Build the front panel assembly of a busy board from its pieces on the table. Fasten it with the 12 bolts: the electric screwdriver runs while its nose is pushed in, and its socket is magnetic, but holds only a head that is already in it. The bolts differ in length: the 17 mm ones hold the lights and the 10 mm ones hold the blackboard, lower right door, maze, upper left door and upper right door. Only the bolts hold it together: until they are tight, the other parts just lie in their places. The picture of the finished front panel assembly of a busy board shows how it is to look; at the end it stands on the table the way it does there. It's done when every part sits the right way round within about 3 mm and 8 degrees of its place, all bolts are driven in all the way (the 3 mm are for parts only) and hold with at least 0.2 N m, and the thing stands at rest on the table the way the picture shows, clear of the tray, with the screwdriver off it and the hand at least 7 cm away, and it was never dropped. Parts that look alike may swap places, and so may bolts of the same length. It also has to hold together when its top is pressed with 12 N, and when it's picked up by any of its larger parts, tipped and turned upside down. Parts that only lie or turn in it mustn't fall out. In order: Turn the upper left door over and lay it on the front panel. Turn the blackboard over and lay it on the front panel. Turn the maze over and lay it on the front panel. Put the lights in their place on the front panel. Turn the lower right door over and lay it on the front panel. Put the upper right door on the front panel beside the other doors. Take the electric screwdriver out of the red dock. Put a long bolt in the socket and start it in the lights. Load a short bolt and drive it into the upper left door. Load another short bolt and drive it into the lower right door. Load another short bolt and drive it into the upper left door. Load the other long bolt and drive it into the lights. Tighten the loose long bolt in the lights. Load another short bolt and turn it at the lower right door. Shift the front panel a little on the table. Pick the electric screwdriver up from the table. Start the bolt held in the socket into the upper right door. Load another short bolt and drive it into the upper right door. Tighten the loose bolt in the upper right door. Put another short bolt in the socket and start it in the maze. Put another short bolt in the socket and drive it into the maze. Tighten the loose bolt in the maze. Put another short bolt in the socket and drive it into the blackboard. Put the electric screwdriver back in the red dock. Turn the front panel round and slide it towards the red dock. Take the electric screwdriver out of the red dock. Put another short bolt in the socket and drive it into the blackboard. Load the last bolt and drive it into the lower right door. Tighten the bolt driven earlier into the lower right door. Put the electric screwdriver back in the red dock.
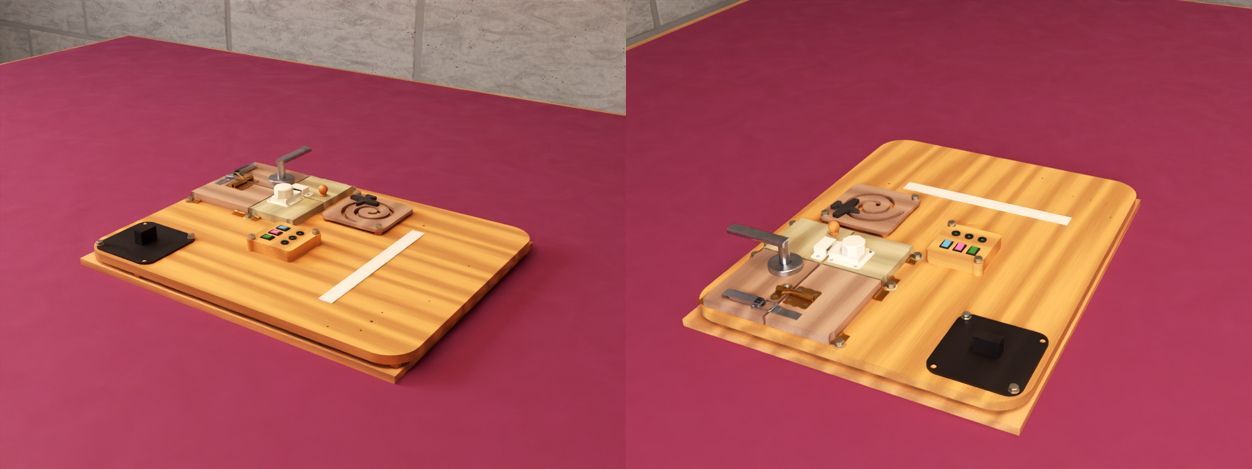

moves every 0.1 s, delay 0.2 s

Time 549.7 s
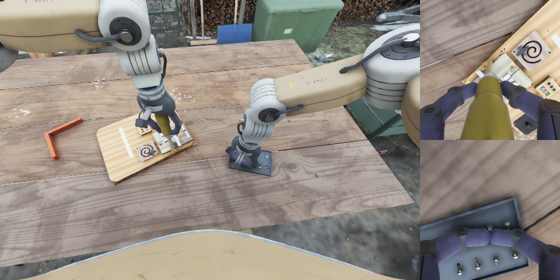C557 R525644319495600504415494553000t500492627i500507629e570541305 L465607327499600499402499520022t500518645i500480646e420525305 E500557

R500499498t500503500i500495498
R500497498i500495497
R500494499t500504499i500494497
R500490499 Lt500469484
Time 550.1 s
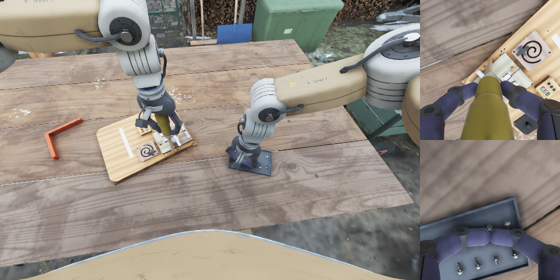C557 R525644319495600504415494553000t500492628i500507629e570540305 L465607327499600499402499520022t500518645i500480646e420525305 E500557

R500487499i500493496
R500485498i500493496
R500489499
Rt500504498
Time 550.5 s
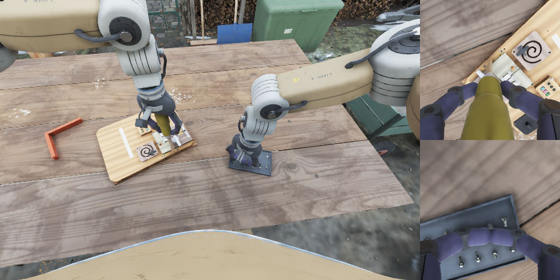C557 R525640319495600504415494553000t500493629i500507630e571538305 L465607327499600499402499520022t500518646i500480646e420525305 E500557

hold
hold
hold
hold
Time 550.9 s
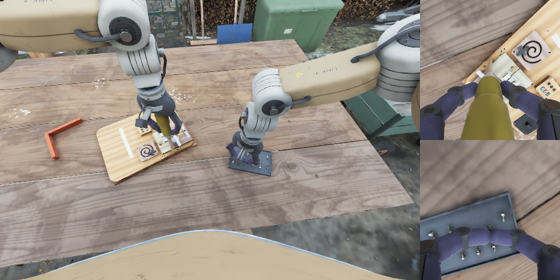C557 R525638319495600504416494553000t500493629i500506630e571537305 L465607327499600499402499520022t500519646i500480646e420525305 E500557

Rt500502499i500496499
hold
Ri500496498
Rt500503498
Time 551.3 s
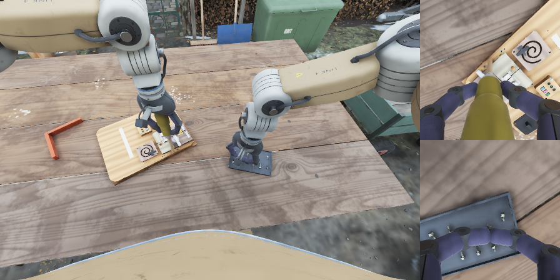C557 R525638319495600504415494553000t500493629i500506630e571537305 L465607327499600499402499520022t500519646i500480646e420525305 E500557

hold
hold
hold
hold
hold
